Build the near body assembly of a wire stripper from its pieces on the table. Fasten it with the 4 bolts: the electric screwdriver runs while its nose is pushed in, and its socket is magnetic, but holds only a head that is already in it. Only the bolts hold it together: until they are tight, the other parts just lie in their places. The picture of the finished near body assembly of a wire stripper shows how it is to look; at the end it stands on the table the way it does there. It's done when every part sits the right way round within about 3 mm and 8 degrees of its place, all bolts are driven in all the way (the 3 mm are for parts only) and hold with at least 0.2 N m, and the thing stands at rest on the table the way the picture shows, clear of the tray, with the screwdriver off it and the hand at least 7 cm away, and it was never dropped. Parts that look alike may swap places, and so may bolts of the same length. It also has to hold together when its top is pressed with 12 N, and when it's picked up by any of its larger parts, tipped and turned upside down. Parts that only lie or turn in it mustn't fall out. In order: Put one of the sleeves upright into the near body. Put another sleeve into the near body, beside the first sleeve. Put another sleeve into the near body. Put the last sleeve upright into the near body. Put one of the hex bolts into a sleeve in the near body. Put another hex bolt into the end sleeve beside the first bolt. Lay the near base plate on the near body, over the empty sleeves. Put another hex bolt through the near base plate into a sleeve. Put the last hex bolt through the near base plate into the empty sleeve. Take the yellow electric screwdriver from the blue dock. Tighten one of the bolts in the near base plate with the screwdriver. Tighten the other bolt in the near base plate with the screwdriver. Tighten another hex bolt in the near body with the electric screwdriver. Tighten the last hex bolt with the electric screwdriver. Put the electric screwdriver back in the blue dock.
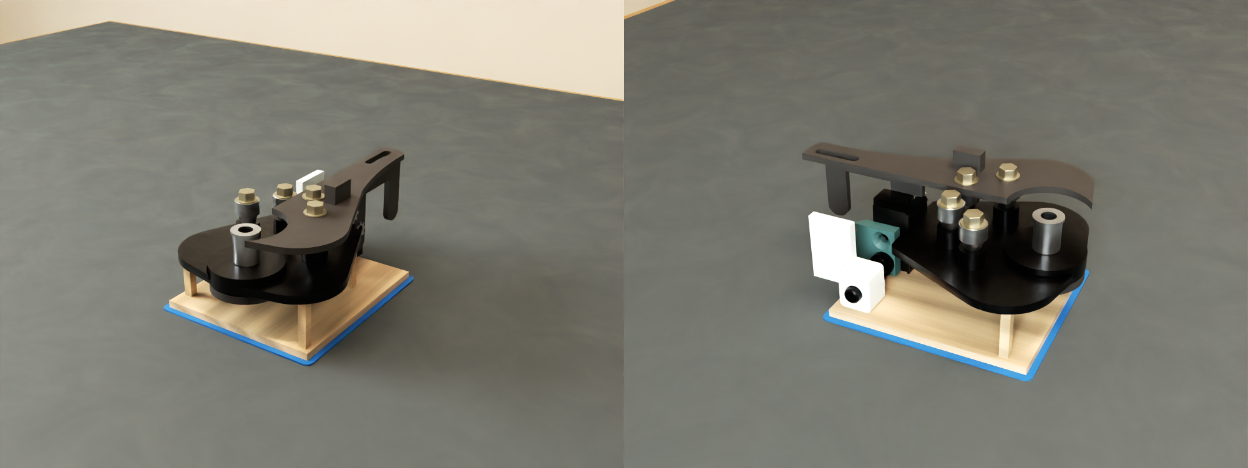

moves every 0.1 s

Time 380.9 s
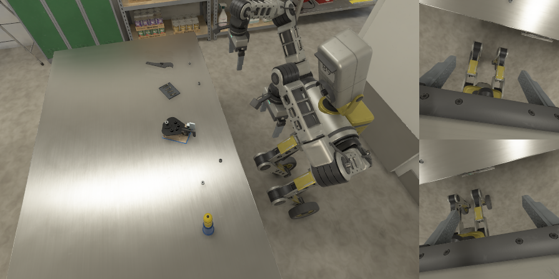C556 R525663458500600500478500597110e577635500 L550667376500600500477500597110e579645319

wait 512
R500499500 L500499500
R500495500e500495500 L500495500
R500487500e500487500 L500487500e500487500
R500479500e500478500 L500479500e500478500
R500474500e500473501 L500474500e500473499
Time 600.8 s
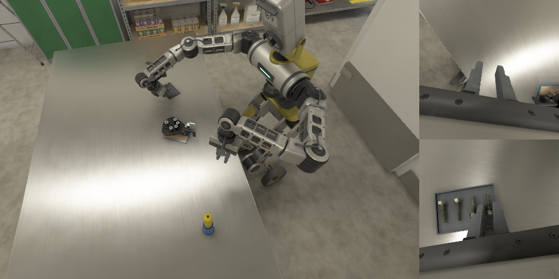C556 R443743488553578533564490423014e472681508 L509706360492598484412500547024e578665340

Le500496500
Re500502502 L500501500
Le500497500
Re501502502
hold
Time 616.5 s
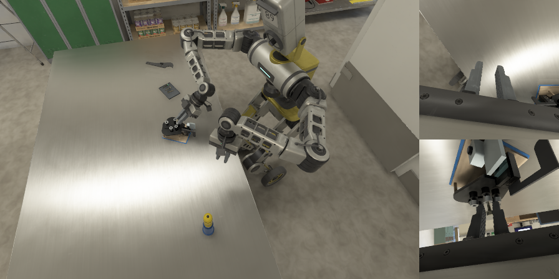C556 R458726425435570471541500409014e472669507 L509706360491598484412500547024e578664340

R499500500
hold
hold
hold
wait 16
R500499500
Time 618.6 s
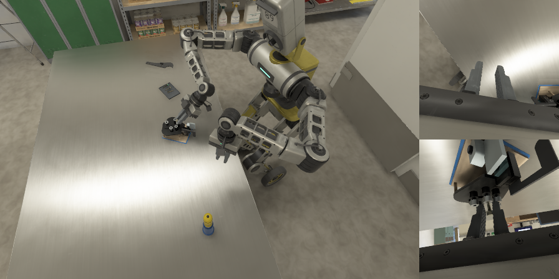C556 R457726425435570471541500409013e472669507 L509706360492598484412500547024e578664340

R500498500
R500497500
hold
hold
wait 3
Re499515503
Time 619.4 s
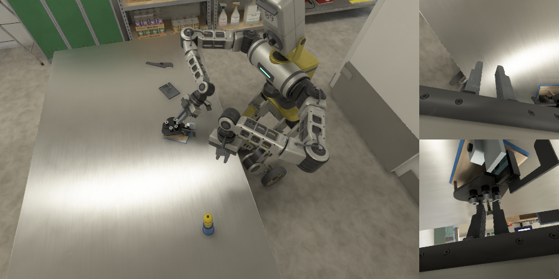C556 R457725425435570471541500409013e472668507 L509706360492598484412500547024e578664340

hold
hold
R500500500
hold
hold
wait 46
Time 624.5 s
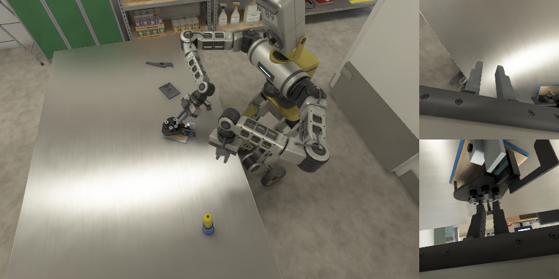C556 R458725425435570471541500409013e472672508 L509706360492598484412500547024e578664340

R500500501499500498500
R501500501499500495500
R501500501499500496500
R500501500
R500502500
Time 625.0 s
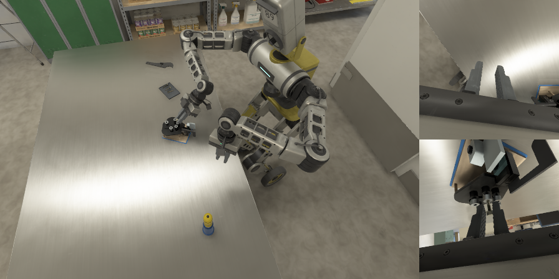C556 R458725425438573470540497409013e472672509 L509706360492598484412500547024e578664340

R500502500
R500502500
R500502500
R500502500
hold
R500503500
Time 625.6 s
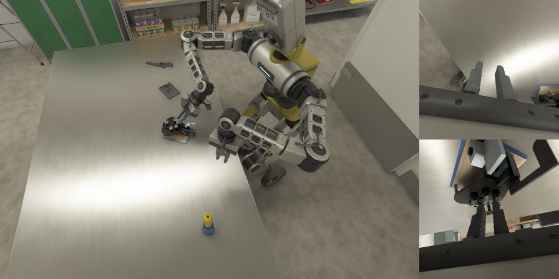C556 R458726425438572470540497409013e472673509 L509706360491598484412500547024e578664340

R500504500
R500505500
R500503500
R500502500
R500502500
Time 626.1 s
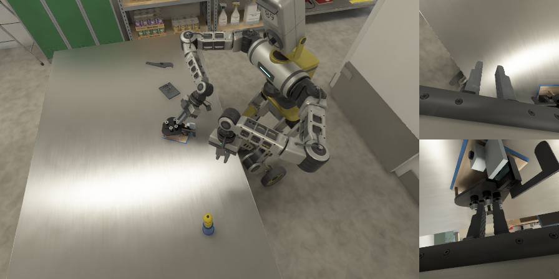C556 R458728425438573470540497409013e472674509 L509706360492598484412500547024e578664340

hold
R501501500
hold
R500500500
Re504549507
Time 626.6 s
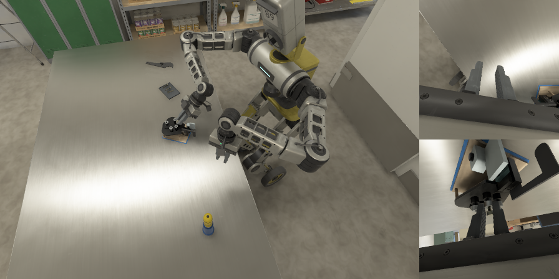C556 R458728425438572470541497409013e472674509 L509706360492598484412500547024e578664340

hold
hold
hold
hold
hold
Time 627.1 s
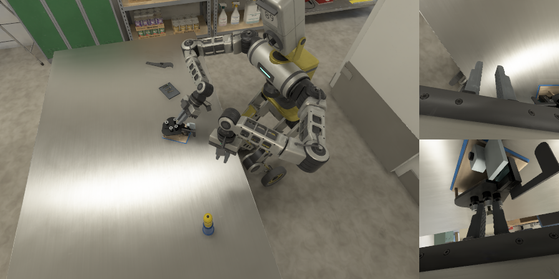C556 R458728425438573470540497409013e473686511 L509706360492598484412500547024e578664340

hold
hold
hold
hold
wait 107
R500500500500500500514
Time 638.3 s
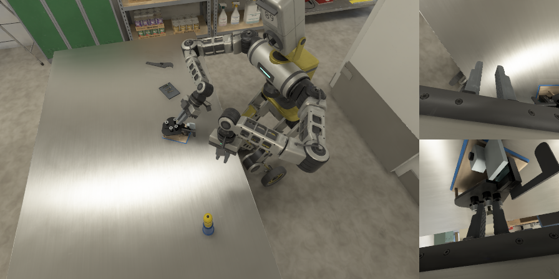C556 R458728425438573470540497409015e473686511 L509706360492598484412500547024e578664340

R500500500500500500506
hold
hold
hold
R501496500
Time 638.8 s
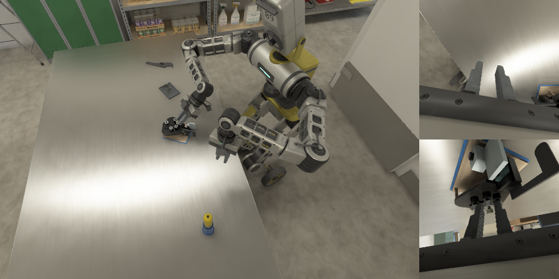C556 R458728425438573470540497409019e473686511 L509706360492598484412500547024e578664340

R502491501
R502486508
R500484517500499501503
R496488529499498502500
R491496541499497503495
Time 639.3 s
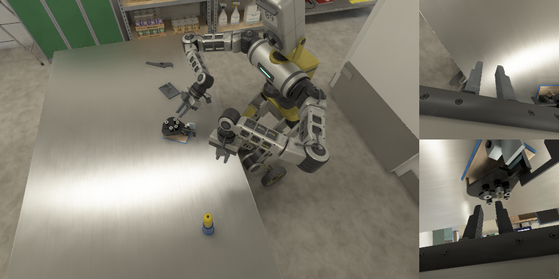C556 R457722434437571468542497409021e473683519 L509706360492598484412500547024e578664340

R488503548499497504500
R487505549499496504500
R486507548499496503500
R485508548499497503500e530492556
R485508548499497503500
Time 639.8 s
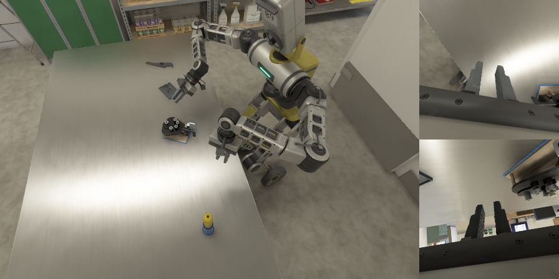C556 R450725460435566463548498412018e485682550 L508706360492598484412500547024e578664340

R486508549499497503500
R486510549499496503500
R485510548498496504500
R485511548498497504500
R486512547499497503500e536491524
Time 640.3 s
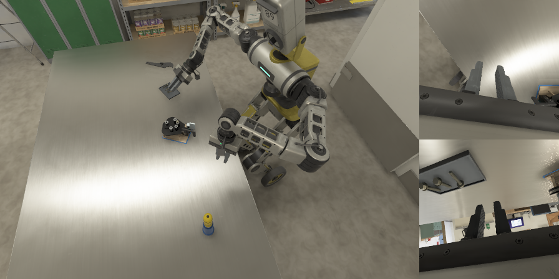C556 R442730486433561457554499416018e506676571 L509706360492598484412500547024e578664340

R487513544499497503500
R488514539499497503500
R491513528499497502500
R495513516
R498508506
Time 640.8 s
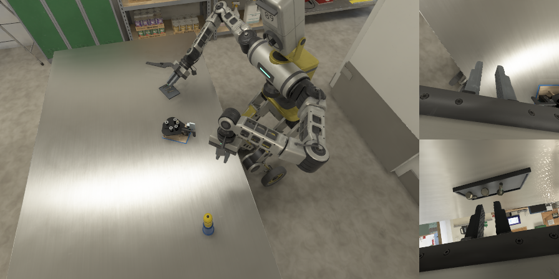C556 R438737501433558453558500418018e516673577 L509706360492598484412500547024e578665340

hold
hold
hold
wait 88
R499503500
R499508500499500501500
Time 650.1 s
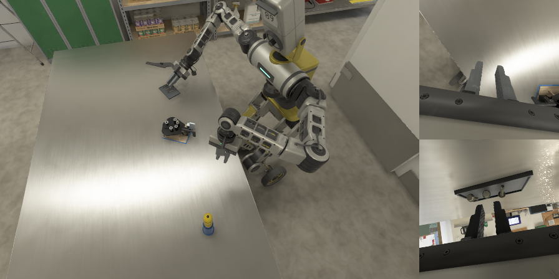C556 R438738501433558453557500418018e516673577 L509706360492598484412500547024e578665340

R500512500
R500511500
R500509499
R500507500
R500505500
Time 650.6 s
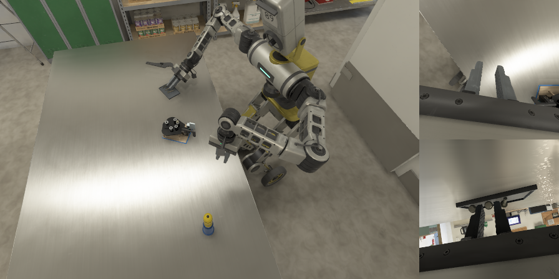C556 R437743501433557453557500418018e515678576 L509706360492598484412500547024e578665340

hold
R500501500500500500482
R500500500
hold
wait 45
R500498500
